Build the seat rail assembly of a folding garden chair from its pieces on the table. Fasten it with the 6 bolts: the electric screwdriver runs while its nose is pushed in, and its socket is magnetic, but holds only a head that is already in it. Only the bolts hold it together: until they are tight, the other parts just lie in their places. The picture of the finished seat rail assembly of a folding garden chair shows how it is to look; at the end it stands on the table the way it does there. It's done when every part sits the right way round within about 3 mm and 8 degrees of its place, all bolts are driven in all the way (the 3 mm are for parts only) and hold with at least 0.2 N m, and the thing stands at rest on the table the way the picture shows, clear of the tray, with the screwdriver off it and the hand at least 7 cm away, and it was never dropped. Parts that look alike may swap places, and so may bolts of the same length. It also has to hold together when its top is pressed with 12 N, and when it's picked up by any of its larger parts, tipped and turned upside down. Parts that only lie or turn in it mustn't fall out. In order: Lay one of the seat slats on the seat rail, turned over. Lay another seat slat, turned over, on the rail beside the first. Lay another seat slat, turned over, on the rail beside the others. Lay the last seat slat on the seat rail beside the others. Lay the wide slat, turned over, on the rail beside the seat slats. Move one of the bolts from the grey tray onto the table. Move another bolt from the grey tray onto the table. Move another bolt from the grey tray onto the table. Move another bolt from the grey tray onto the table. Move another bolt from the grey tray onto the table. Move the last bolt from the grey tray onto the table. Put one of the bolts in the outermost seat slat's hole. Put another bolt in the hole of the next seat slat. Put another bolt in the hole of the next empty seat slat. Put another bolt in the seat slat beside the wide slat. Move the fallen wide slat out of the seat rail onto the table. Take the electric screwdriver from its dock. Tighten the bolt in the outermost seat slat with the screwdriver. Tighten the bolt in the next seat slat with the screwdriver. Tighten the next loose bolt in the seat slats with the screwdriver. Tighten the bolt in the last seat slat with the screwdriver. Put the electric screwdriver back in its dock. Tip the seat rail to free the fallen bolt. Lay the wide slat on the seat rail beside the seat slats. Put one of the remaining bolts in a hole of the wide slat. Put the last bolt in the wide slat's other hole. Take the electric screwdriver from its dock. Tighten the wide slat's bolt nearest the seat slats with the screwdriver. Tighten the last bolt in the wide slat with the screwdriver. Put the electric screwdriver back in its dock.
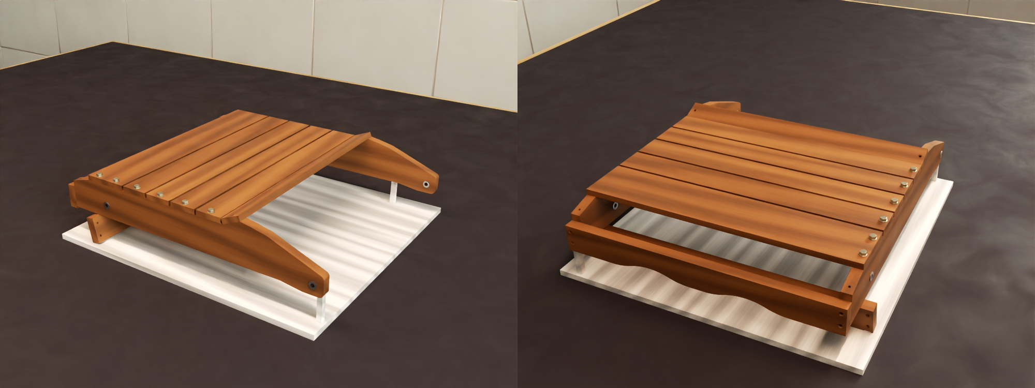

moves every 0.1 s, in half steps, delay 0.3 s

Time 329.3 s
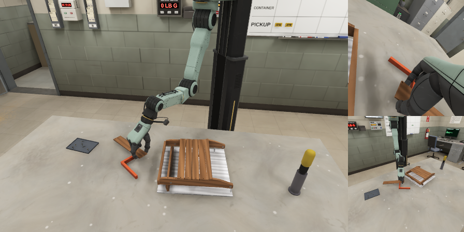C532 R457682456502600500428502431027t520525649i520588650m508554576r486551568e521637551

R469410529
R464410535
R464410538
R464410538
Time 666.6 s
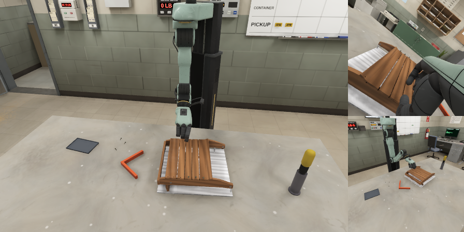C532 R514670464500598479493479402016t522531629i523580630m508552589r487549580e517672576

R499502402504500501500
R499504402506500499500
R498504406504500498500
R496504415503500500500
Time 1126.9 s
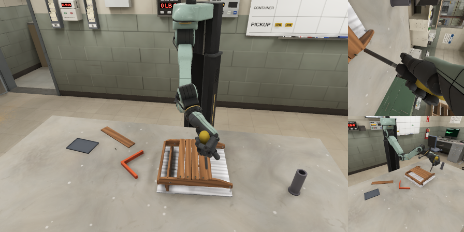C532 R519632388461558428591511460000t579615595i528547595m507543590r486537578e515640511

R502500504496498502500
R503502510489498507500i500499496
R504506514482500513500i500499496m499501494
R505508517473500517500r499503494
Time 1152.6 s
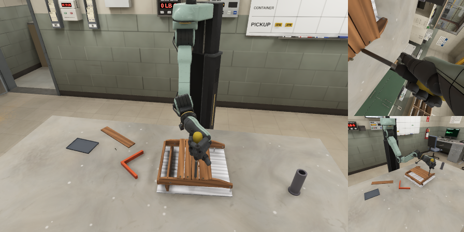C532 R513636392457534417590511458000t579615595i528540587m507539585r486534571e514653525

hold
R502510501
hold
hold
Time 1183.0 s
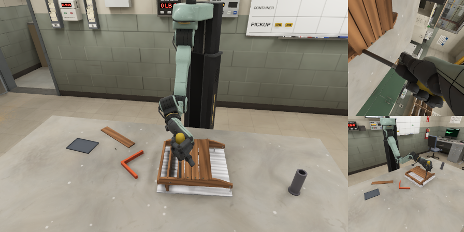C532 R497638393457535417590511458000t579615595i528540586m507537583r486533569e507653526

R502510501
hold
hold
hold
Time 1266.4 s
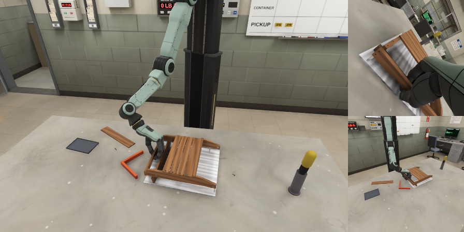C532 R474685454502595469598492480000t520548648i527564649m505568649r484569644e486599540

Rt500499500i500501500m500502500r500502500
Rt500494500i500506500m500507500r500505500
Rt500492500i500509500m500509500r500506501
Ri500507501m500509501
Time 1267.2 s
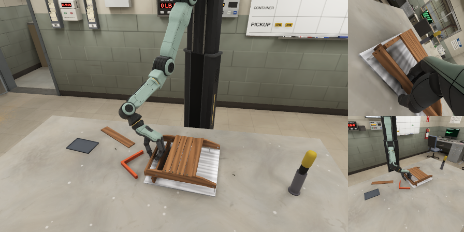C532 R473685453501595469598492479016t520539648i528573649m505574648r484577645e486599540

Rm499508503
hold
R506504499m499509504
hold
hold
Ri500499500
Rm500509503
hold
Rm500510503
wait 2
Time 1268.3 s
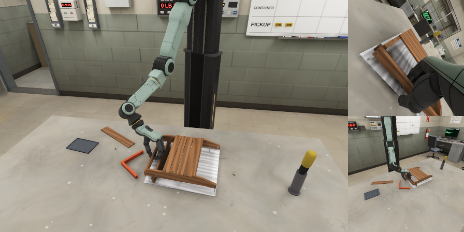C532 R473685453501595469597492479017t519538648i527574650m505576650r484575645e486599540

hold
hold
Rm499511503
hold
hold
hold
hold
Rm500511503
hold
hold
Rm500512503
hold
Rm499512503
hold
hold
hold
hold
hold
hold
hold
hold
hold
hold
Rm500511503
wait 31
Rm499511503
hold
hold
hold
hold
hold
hold
hold
hold
hold
hold
hold
R507504498m500511503
R507502498
R506500499
R507498501
R507498501m500509502
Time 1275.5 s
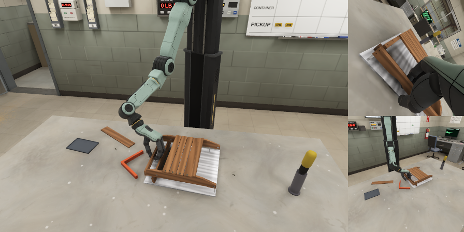C532 R473685453501595469597492479018t519538648i527574650m505577650r484575645e486599540

R506498499
R506498499m500507502
R504498501m500505501
Rm500504501
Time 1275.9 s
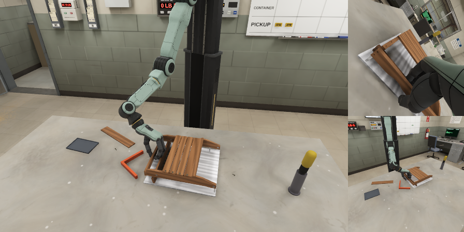C532 R474684453501595469597492479020t519538648i527574650m505580651r484575645e486600540

Rm500502501
Rm500501501
Rm500500501
Rm500499500
hold
Rm500499500
Rm500499500
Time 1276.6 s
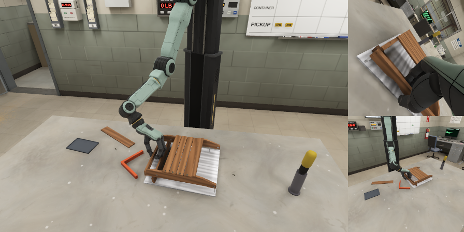C532 R474683453501595469598492479020t519538648i527574650m505580651r484575645e487600541

Rm500498500
Rm500499499
Rm500499499
Rm500498499
Rm500497500
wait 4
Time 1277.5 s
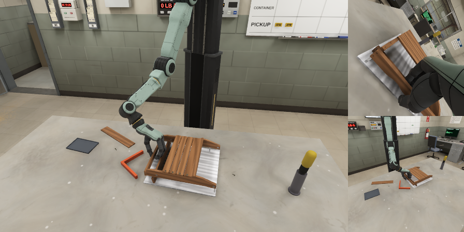C532 R474683453501595470598493479018t519538648i527574650m505576650r484575645e487600541

hold
R500498500
hold
R500496500
R500496500
R500496500
R502494501
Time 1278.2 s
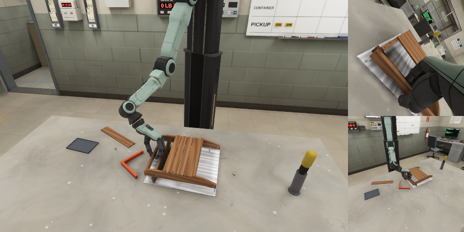C532 R474683453501595470598493479017t519538648i527574650m505574650r484575645e487600541

R502492501
R500494500
R498496499
R498496499
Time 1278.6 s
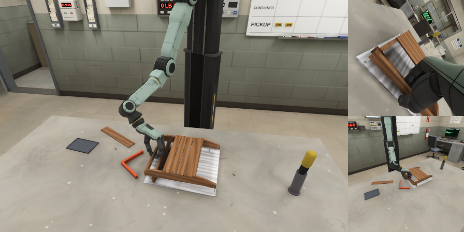C532 R474682453501595470598493479017t519538648i527574650m505574650r484575645e487600541

R500496500
hold
hold
hold
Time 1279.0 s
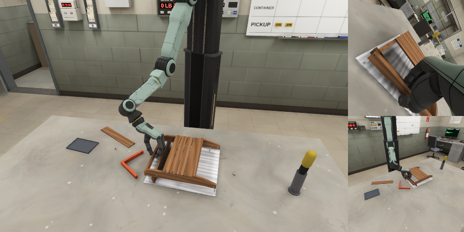C532 R474681453501595470598493479017t519538648i527574650m505574650r484575645e488601542

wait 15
R500496500
R500492500
R500486500
R500480500
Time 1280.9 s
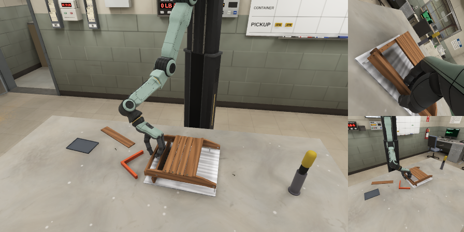C532 R474681453501595470598493479017t519538648i527574650m505574650r484575645e488601542

R500478500
R500478500
R500466500
R500452500
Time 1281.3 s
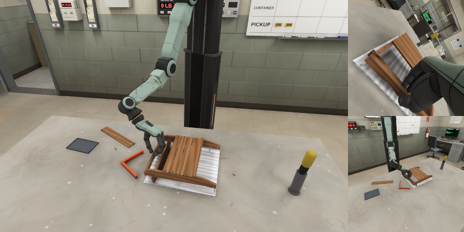C532 R474678453501595470598493479017t519538648i527574650m505574650r484575645e488601543

R500444500
R501444498
R503456500
R502472501
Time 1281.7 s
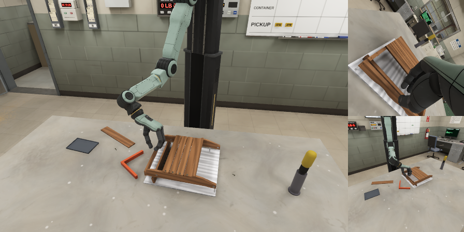C532 R474668453501595470598493479017t519538648i527574650m505574650r484575645e490603545

R500486500
hold
hold
hold
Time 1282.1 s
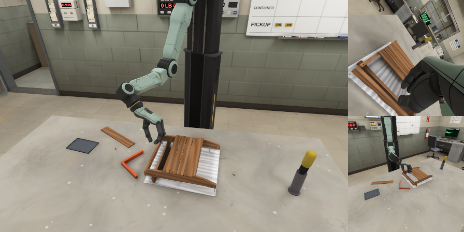C532 R474660453501595470598493479017t519538648i527574650m505574650r484575645e490603546

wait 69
Rt500499501i500502500
Rt500489503i500514503m500494496r500496498
Rt500472503i497531502m502479474r502480483
Rt500462501i494542499m502480455r503472460
Rt501462497i494534496m503489451r502479449
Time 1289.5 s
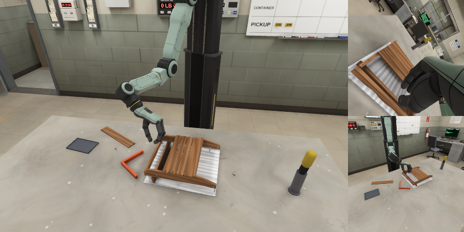C532 R474659453501595470598493479017t519538648i527574650m505574650r484575645e490603546

Rt501475496i496519496r501495457
Rm500500487r500501480
Rt500496499m500500495r500500493
Rr500501496
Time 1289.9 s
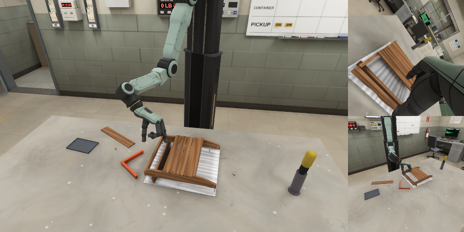C532 R474659453501595470598493479059t519505651i522613652m508552612r486548614e490603546

Rm500500499
Ri500499500
R495500503501504498500t500504501i500496501
R487502510501512496500t500507501i500493501
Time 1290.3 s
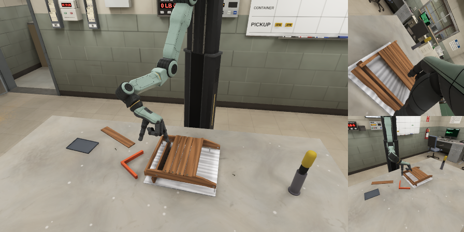C532 R474659453501595470598493479082t520487648i520623649m508553590r486547582e490603546

R473508522503528493500t499510501i499494500
R458514533507542491500t499510500i499495499
R448514540509550489500t500510500
R444516545507556488500t500510500
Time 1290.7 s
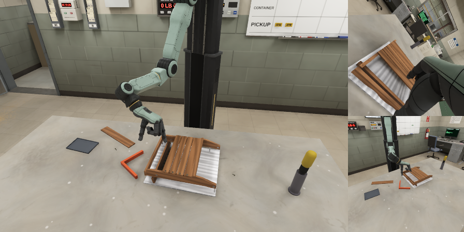C532 R473659454501595470597492477076t520490648i520617651m508553590r486548580e490604547

R443518546508558486500t500509499i500497499
R444518545510558488500t500510494i500493499
R445518543509558489500t501510487i500491495
R444516545509556489500t502510484i501490490
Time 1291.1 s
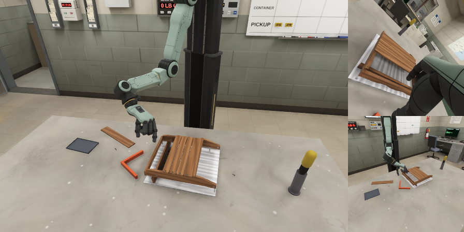C532 R462663463499597476580486441057t519505649i519609651m508553590r486548580e492608557

R443516546510556488500t501505490i501491486
R443518546510558488500t501504492i501496492
R444518545509558489500i501497492
R442518543509558489500i501497494
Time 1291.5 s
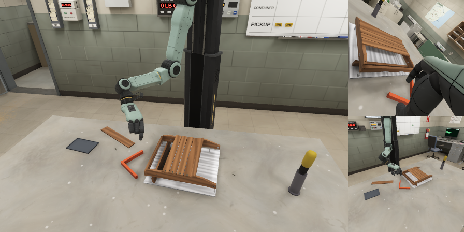C532 R450667474501599484545485412037t521519636i520597645m508553590r486548580e496612567

R442518543512558489500t501500499
R441516545512556489500
R443516546509556489500
R444516545509556489500t499500500
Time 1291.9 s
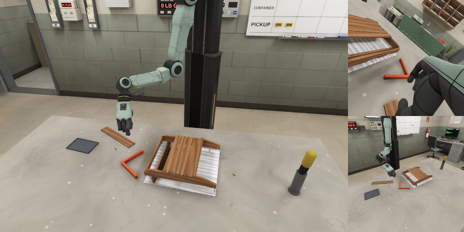C532 R437671485506599489500489401030t522523629i521591632m508553590r486548580e499613573

R450514540509548492500
R459512532508540493500
R470510522507528495500
R480506512505518497500
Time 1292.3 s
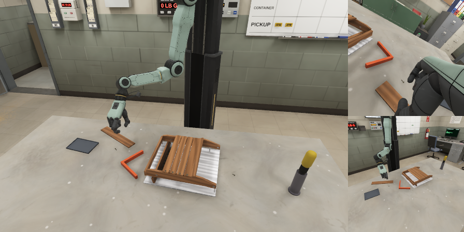C532 R426674494512599492462497407029t523523629i522590631m508553590r486548580e500614575

R491502505
R499500502502502501500
hold
hold
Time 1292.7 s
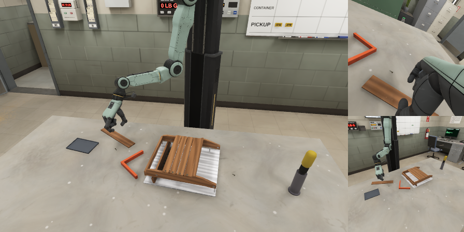C532 R418677501516599494438505422029t522523629i522590631m508553590r486548580e498614575

hold
hold
hold
hold
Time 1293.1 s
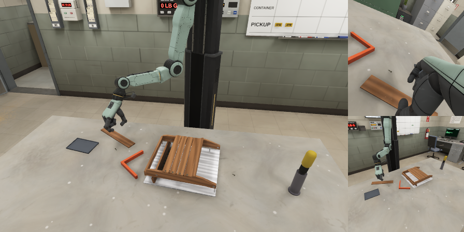C532 R418677501515599494437505423029t522523629i522590631m508553590r486548580e499614575

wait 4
R500506500
R500520500
R500536500
R503554500
R503558500
R501550498
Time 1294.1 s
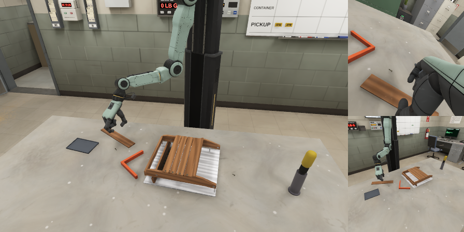C532 R418679501515599494437505423029t522523629i522590631m508553590r486548580e498614575

R500534500
R500522500
R500514500
hold
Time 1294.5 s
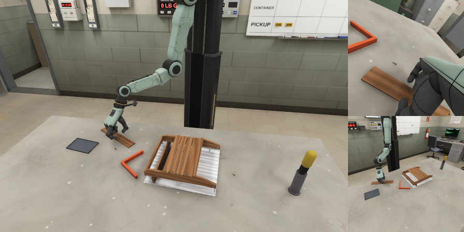C532 R418689501516599495437506423029t522523629i522590631m508553590r486548580e497613574

hold
Ri500501500
hold
hold
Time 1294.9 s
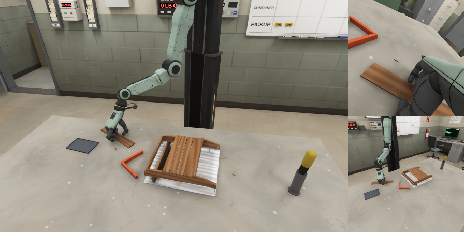C532 R418694501515599494437505423029t522523629i522589630m508553590r486548580e496613573

hold
R500502500
hold
Rt500503500i500496500
R502502501t501504500
Ri501495500
Rt500501500i500499500
Rt500503499i500497499m500500498r500500498
Rt500504499i500496499m500500496r500500496
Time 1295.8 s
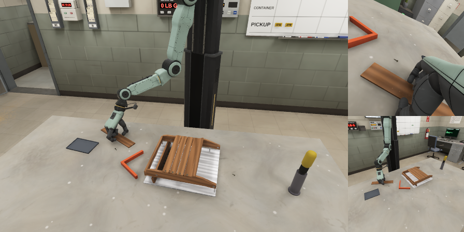C532 R418694501515599494437505423026t522525629i522587630m508553590r486548580e496613574

R500502500t500503499i500497499
Ri500496499m500500496r500500496
Rt501504499m500500496r500500497
Rt501505499i501494499m500500496r500501497
Rt501506499m500500496r500501497
R500500500i501493499m500500496r500501497
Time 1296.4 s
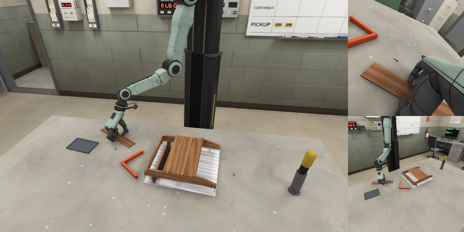C532 R418694501515599494437505423026t522526629i522587630m508553585r486548575e496613574

R500488500t500507498r500501497
R500476500t500508498i501492498m500501497r500501497
R498470499r500501498
R500474500m500501498r500501498
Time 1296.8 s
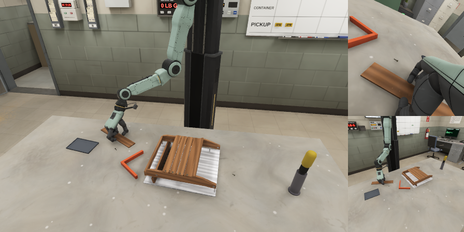C532 R418694501515599494437505423026t522525629i522587630m508553580r486549572e496613574

R500484500r500501499
hold
hold
hold
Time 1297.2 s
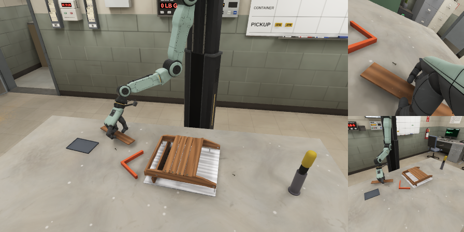C532 R418689501515599494437505423026t522525629i522587631m508554577r486551568e498613574

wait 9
Rt501508498
hold
hold
hold
hold
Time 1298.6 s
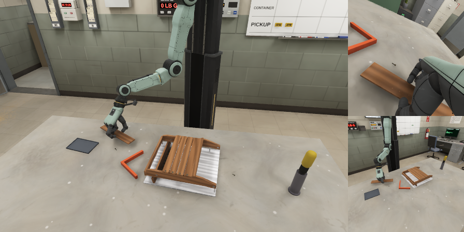C532 R418688501515599494437505423026t522525629i522587631m508554576r486551568e498613574

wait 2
R501494498500498500500
R508480493500494500500
R517460488500486500500
R531436481498476499500
R542422473497466500500
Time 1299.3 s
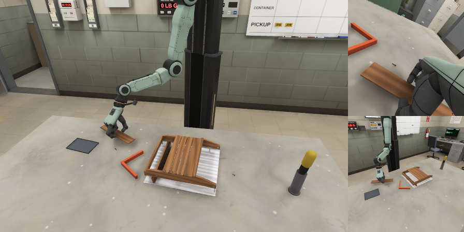C532 R419687500516599494438505422026t522525629i522587630m508554576r486551568e498613574

R552422464497458500500
R558432459498452499500
R562450455498448499500
R566470453497446498500
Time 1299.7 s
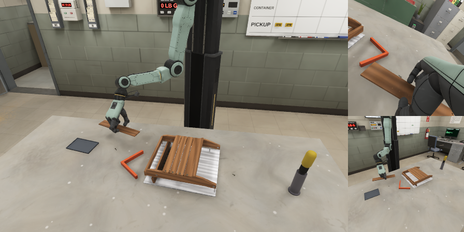C532 R426673496515599496455504411026t522525629i522587630m508554576r486551568e499614575

R565486454498446496500
R565496454497446498500
R565498454497446498500
R566500456497446498500
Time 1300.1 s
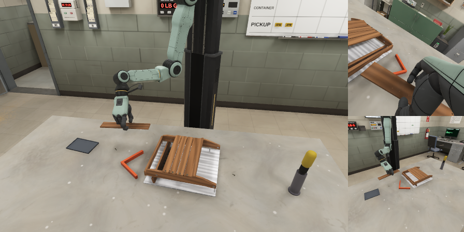C532 R439663486516599501493502400026t522525629i522587630m508554576r486551568e497613571

R563500456497446498500
R566500456497446498500
R568498457496446499500
R568498457496446499500
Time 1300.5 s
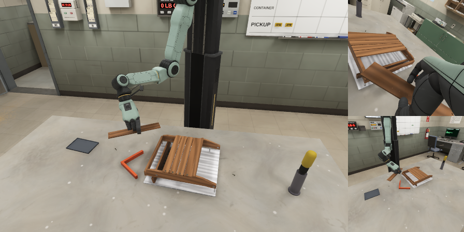C532 R454663476515599506534500406026t522525629i522587630m508554576r486551568e493610563

R566500456498448499500
R565502454498448499500
R563506456496446499500
R561510459496450499500
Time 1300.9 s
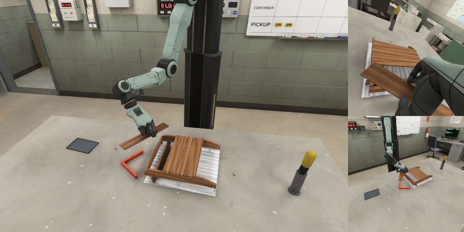C532 R468663466512599509569498428026t522525629i522587630m508554576r486551568e490606552

R556512465498456499500
R545512472498464499500
R531508481497476500500
R516504490497488500500
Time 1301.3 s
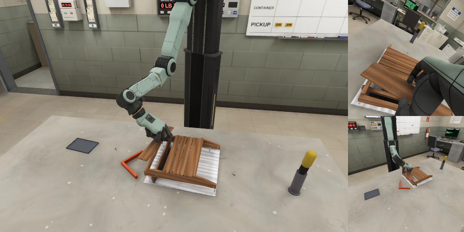C532 R482665457508599511592497460026t522525629i522587630m508554576r486551568e488598536

R507502495
hold
R500498500500500500500
hold
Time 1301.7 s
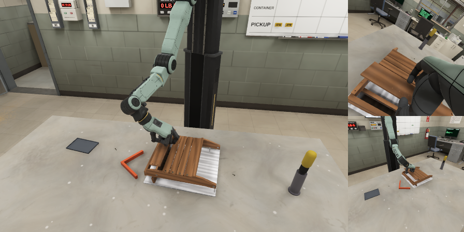C532 R488667453506599511597497475026t522525629i522587630m508554576r486551568e489591527

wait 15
Rt500508497
hold
hold
hold
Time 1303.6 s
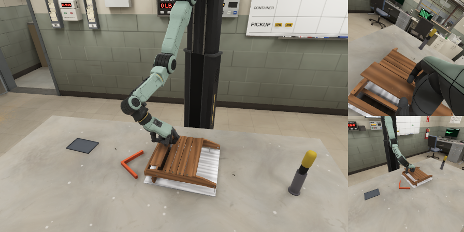C532 R488667453507599511597496476026t522525629i522587630m508554576r486551568e489591526

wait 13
R500504500
R500514500
R500524500497498500500
R500528500
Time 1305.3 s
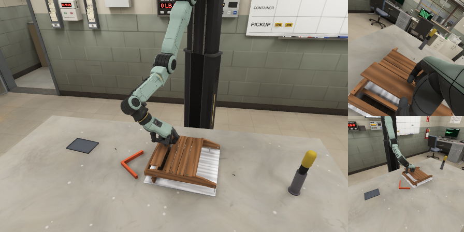C532 R488667453507599511597496476026t522526629i522587631m508554576r486551568e489591526

R500526500497500500500
R500518500
R500510500
hold
